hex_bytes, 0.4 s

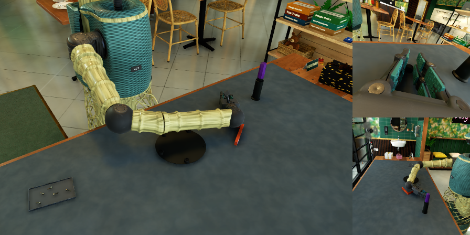R 266 795 1199, -1 20 98, 100 0 1, 20. Camera 830, 2 61 79, 100 -3 0

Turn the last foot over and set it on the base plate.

8517F47DB8007E37FDE44
